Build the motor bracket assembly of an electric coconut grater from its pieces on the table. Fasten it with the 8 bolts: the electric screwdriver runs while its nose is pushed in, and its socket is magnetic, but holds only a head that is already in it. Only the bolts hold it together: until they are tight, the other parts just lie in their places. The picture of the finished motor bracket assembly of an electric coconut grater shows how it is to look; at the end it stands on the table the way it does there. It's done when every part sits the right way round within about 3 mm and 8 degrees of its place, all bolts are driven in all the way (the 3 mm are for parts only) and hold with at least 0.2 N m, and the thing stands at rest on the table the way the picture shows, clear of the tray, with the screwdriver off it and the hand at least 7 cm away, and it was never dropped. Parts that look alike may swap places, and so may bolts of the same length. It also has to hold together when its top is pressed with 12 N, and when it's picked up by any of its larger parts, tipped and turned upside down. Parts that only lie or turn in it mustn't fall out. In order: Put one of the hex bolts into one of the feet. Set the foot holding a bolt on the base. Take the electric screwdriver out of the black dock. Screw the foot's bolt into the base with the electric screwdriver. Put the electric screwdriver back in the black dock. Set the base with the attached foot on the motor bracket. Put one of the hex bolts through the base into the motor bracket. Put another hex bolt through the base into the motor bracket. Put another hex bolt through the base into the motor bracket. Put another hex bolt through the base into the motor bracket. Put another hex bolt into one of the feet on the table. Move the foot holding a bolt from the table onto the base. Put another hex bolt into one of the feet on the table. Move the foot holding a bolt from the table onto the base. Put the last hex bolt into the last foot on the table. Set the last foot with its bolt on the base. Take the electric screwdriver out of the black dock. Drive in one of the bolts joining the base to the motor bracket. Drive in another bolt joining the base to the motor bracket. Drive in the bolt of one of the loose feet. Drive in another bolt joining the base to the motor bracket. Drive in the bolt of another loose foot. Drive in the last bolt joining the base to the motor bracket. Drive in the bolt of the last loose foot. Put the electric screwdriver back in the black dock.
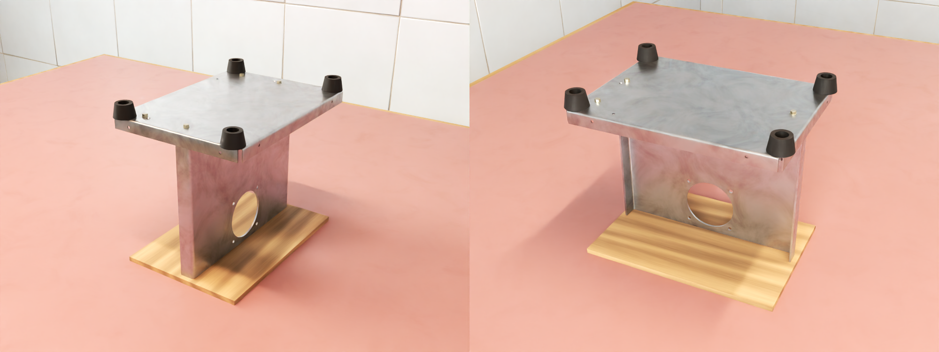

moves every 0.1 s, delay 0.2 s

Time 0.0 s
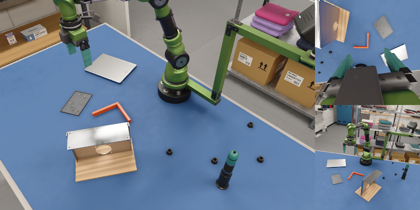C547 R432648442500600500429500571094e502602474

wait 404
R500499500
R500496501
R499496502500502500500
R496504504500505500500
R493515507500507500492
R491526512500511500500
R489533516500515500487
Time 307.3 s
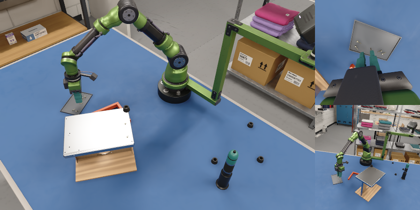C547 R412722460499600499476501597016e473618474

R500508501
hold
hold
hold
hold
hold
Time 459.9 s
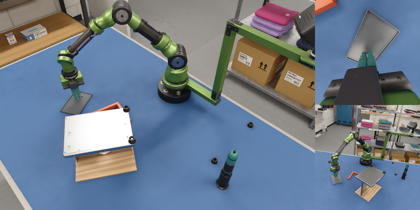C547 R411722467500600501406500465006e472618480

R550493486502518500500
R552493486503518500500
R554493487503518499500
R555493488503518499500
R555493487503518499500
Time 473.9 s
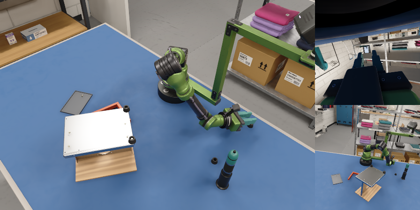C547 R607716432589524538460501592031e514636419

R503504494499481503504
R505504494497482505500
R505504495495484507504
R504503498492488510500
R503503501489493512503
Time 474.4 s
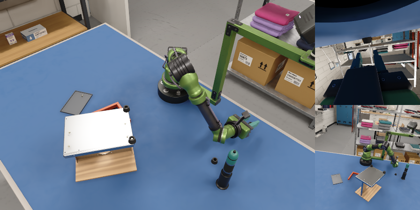C547 R609717429572532562435501576039e527637417

R502503503487497513500
R501502504487499513500
R501502504487500514500
R501502503486500514500e510477522
R500501503486500514500e505481520
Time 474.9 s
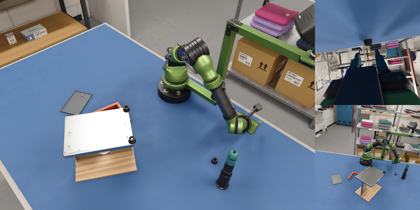C547 R610719431555564554430500571042e537624428

R500500503487500514500e505483519
R500500504487500514500e508484520
R499501503487500513500e509486519
R499502502489500511500e509490515
R500504502492500508500
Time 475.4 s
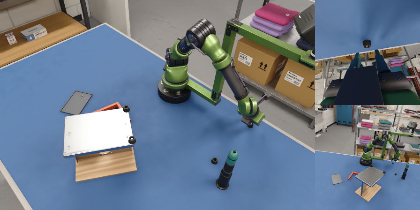C547 R610719432536586535429501571042e540615438

R500509502495500505500e505501501
R499512501
R499508500
hold
hold
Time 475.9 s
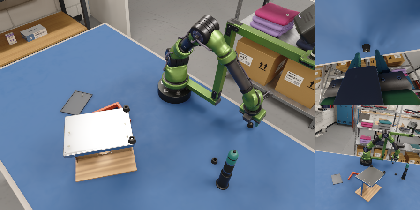C547 R609723433531590530429501571042e543615439

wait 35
R500501500
R500505500e499504495
R500508500
R500509500e499507491
R500508500
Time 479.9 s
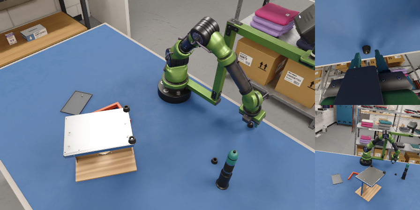C547 R609725433531590530429501571042e543616437

R500505499
hold
hold
R500500500500500500460
R500500500500500500460
R500500500500500500460
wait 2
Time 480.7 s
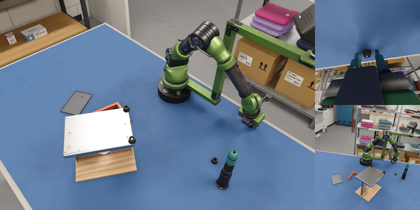C547 R609727432531590530429501571042e543618435

R500500500500500500470
hold
hold
hold
hold
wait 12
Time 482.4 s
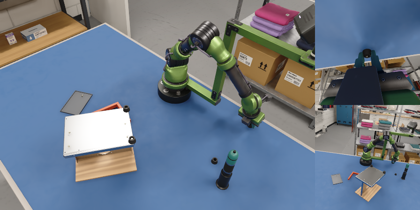C547 R609727432531590530429501571022e543618435

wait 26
R500497500
R500491500e495497501
R498484498500502500500e488494503
R494478493500504500500
R485477486500507501500
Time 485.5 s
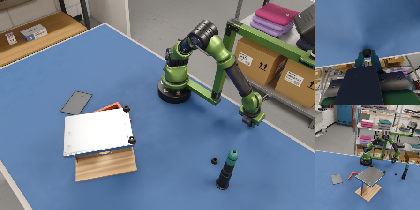C547 R609722432532590529431501572023e540617436

R475481477500510500500
R467484471501514500500
R463483469501516500500
R461482468500516500500
R461483468500516500500
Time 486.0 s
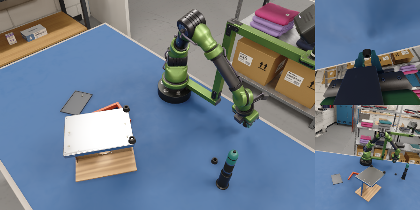C547 R596713420537590523446500584023e529610443

R460483469500516501500
R459482470500515501500
R458481471500515500500
R459481473500515500500
R458480474500515500500
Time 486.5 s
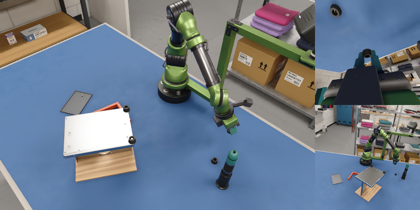C547 R574703403542590511473500596023e521605452

R457480475500515500500
R457481475500514500500
R457481476500514501500
R456480477500514501500
R456478479500514500500
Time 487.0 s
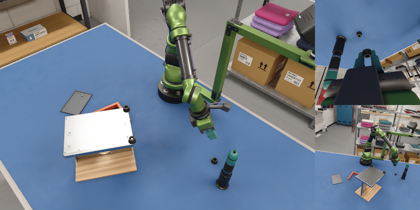C547 R551693390543590500500500600023e516603457

R455477480500513500500
R454477481500513500500
R453479482500513500500
R452481482500513500500
R451482482500513500500
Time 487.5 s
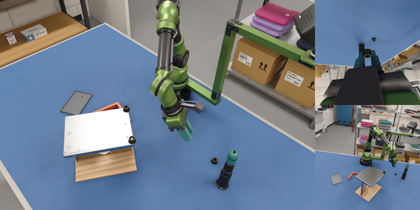C547 R527681379542590489524500597023e512604458

R452483484500514500500
R452485485499515501500
R450487486499516501500
R448488487500516500500
R447489488500516500500
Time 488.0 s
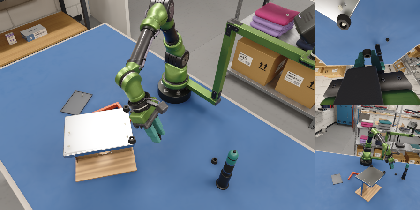C547 R498671369536590477552501586023e506607454

R447492489500516500500
R446496491500517500500
R445498492499518500500
R445499493499518501500
R445500494500518501500
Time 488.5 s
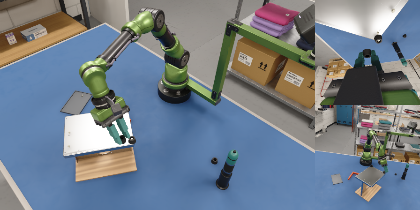C547 R472668364529590468573500568023e496613449

R445503494500518500500
R445505495499519500500
R447506497499518500500
R452506498500516501500
R461508498500513501500
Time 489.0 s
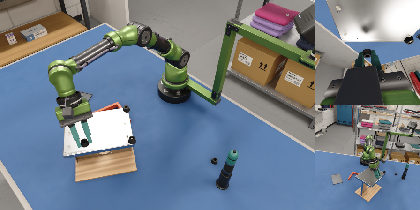C547 R440670362516590460593500537023e485625442

R473510498500509501500
R485512499500505500500
R494512499499503500500
R498510500
R500506500500500500500
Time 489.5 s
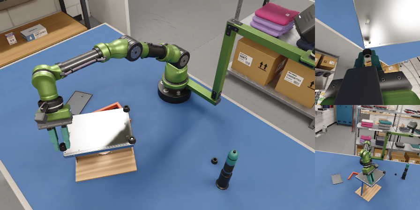C547 R430675361511590458597501526022e479633439

hold
hold
hold
hold
hold
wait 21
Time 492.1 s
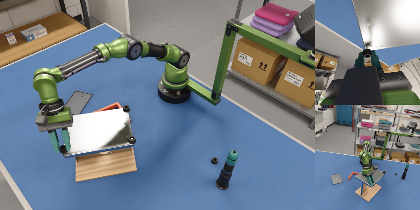C547 R430677361511590458597501526022e479633439

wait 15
R500501500
R500502500
R501503500
hold
R500501499
hold
hold
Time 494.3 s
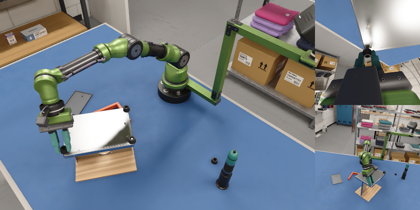C547 R430678361511590458597501526022e479632439

hold
R500501500
R500504500
R500505500
hold
R500501500
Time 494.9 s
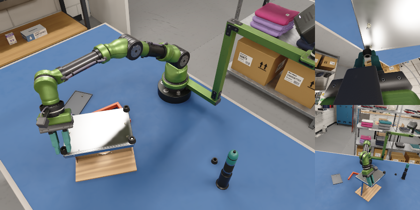C547 R430679361511590458597500526022e479632439

hold
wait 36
R500500500500500500514
R500500500500500500510
hold
hold
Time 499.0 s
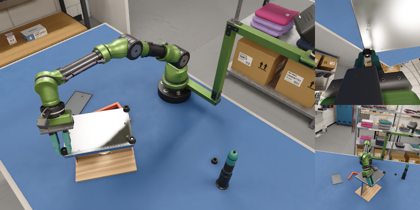C547 R430680361511590458597500526022e479632439

hold
hold
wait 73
R500497500
R500492500
R499487504
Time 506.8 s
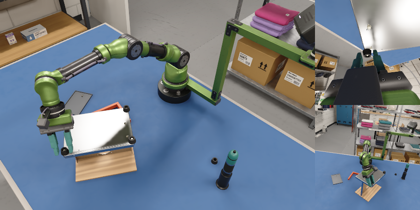C547 R430679361511590458597501526032e479632439

R497484512501501500500
R492485524502501501497
R488491536503502501507
R485496545504502501505
R484499551505502501500
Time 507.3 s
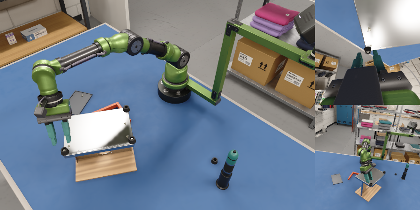C547 R427673370509591460597501524032e480627444

R484502553506502501490
R484507554507503501495
R484513554508503501495
R485518552508502501500
R487522550509502501495
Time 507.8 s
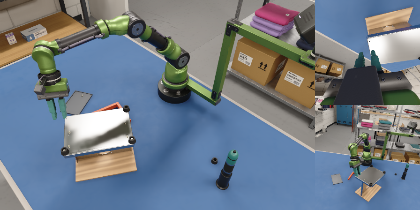C547 R418676400505596471598501519024e482618456

R488526547509502501500
R489529545509502501500
R491531545509502501500
R494531545508502501500e497498511
R496530546507502501500
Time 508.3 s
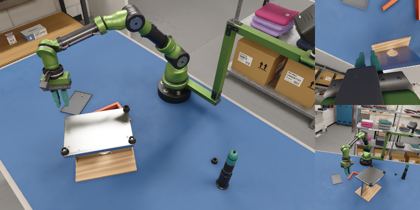C547 R412691425502599487599500516019e481616460

R498529546506502501503
R499530546505501501500
R500531547504501501500
R501530547503502500500
R501529546503502500495
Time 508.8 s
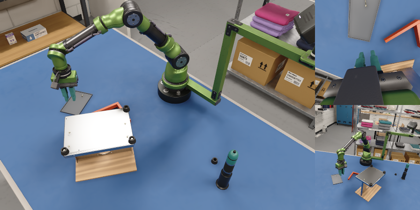C547 R410706448500600495599501513023e479615467

R501529544503501500500
R502529537503500500500
R502528528502501501505
R502524517
R502518508
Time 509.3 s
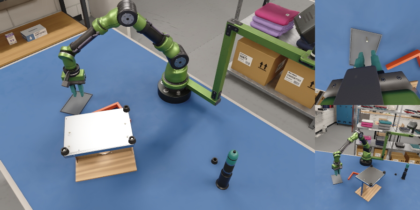C547 R411723469500600500599501511017e474618472

R501511501
hold
hold
hold
hold
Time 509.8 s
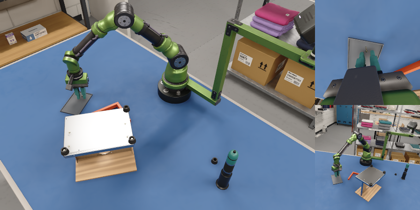C547 R411726470499600500599501511017e472620472

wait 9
R500501500
R500503500500501499500
R499504500
R499504501501502500500
R500504501501501500482
R500503500
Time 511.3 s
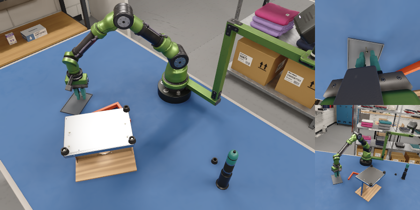C547 R411728471500600500600500509017e471621471

hold
hold
hold
hold
hold
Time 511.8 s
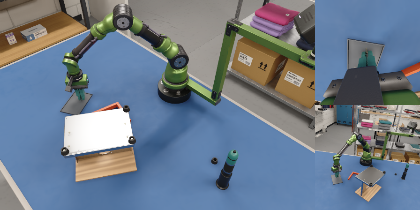C547 R411729471500600501600500509006e471621471

hold
hold
hold
hold
Re501501492
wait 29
R500499500
R500494500
R501487499
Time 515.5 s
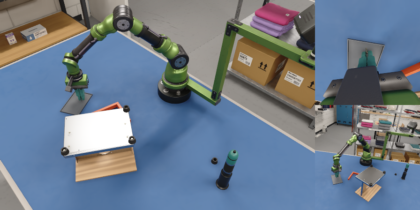C547 R411728471500600501600500509006e471621469

R508479496498499500500
R517474492497497500500
R528469486496494499500
R536467481495492498500
R539465480494491498500
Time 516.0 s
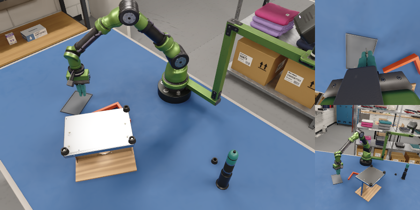C547 R418717467500600497599500514006e481613471

R540464480494491498500
R540465479494491498500
R541467478494491498500
R543470477493491497500
R545473476492491496500
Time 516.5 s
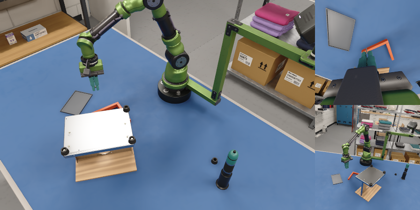C547 R439698457503599486596501530006e503601477

R546476472491491496500
R547479469490492495500
R548483466489492494500
R547487464488492494500
R545490462488492493500
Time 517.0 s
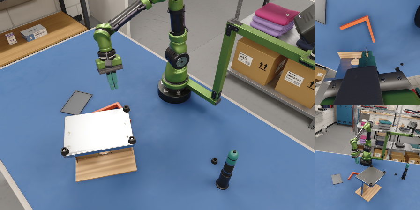C547 R466685440515594469589500545006e521598484

R545493460487492492500
R545498459487492492500
R545502460487493492500
R547505462487493491500
R548507463487493491500
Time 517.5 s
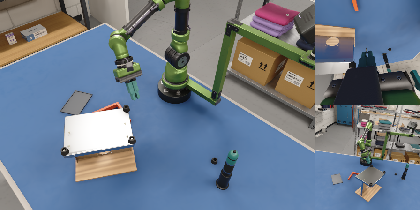C547 R490684420533582453582500557006e526598486

R548510466488493491500
R547512468488493491500
R547516471489493491500
R548519474489493491500
R549521477489493490500
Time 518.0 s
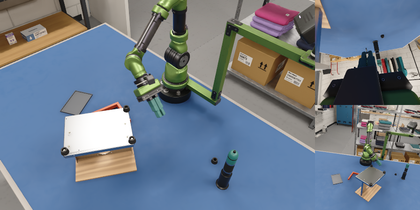C547 R516690403552564443574501568006e521598480

R549523479490494490500
R548524481491494491500
R547525481491494491500
R547526480491494490500
R547526480492494490500
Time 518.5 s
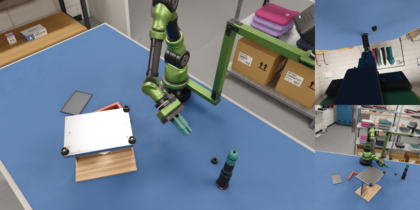C547 R542703392568543441565501576006e507604459

R544525482492494491500
R540523484493494491500
R530521487495496493500
R520520491497498495500
R510517495498499498500
